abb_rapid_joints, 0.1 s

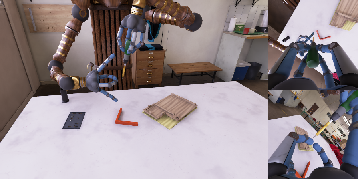R joints 69 35 -87 101 120 -66 10, 598 -33 220, 0 100 0, 100 0 3, 5, tips 0 -12 163, 146 0 158, 0 12 163, -142 0 161. L joints 35 84 -69 113 95 -98 -10, 598 33 397, 1 -24 -97, -3 97 -24, 30, tips 0 26 178, 25 1 178, 1 -24 178, -24 0 178. Torso joints 333. Base. Camera 1467 -108 629, -86 18 -48, 19 98 1
T_ROB_R: MoveAbsJ [69.2,34.5,-87.1,100.7,120.1,-65.8,9.6], vmax, fine, tool0;
T_ROB_R: g_MoveTo 4.6;
T_ROB_R: Set_thumb [0.0,-12.1,162.9];
T_ROB_R: Set_index [145.7,-0.3,157.6];
T_ROB_R: Set_middle [0.2,12.1,162.9];
T_ROB_R: Set_ring [-141.6,-0.1,161.4];
T_ROB_L: MoveAbsJ [35.1,84.3,-69.0,113.3,95.3,-97.9,-9.7], vmax, fine, tool0;
T_ROB_L: g_MoveTo 29.6;
T_ROB_L: Set_thumb [0.0,25.5,177.9];
T_ROB_L: Set_index [25.4,0.6,178.3];
T_ROB_L: Set_middle [0.8,-23.6,177.7];
T_ROB_L: Set_ring [-23.6,0.5,177.6];
Set_torso [332.6];
Set_base [0.0,0.0,0.0];

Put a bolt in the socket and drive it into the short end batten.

T_ROB_R: MoveAbsJ [68.2,37.1,-85.2,99.3,119.3,-69.7,4.1], vmax, fine, tool0;
T_ROB_R: Set_thumb [0.0,-11.8,162.8];
T_ROB_R: Set_index [146.1,-0.3,157.8];
T_ROB_R: Set_middle [0.2,11.7,162.9];
T_ROB_R: Set_ring [-145.4,-0.1,157.7];
T_ROB_L: MoveAbsJ [35.9,83.9,-69.5,113.0,94.7,-98.1,-11.0], vmax, fine, tool0;
T_ROB_L: g_MoveTo 14.4;
T_ROB_L: Set_thumb [4.0,-2.5,159.9];
T_ROB_L: Set_index [-16.6,0.7,148.8];
T_ROB_L: Set_middle [1.1,14.1,151.1];
T_ROB_L: Set_ring [6.3,-0.3,158.7];
Set_base [0.0,0.1,0.0];
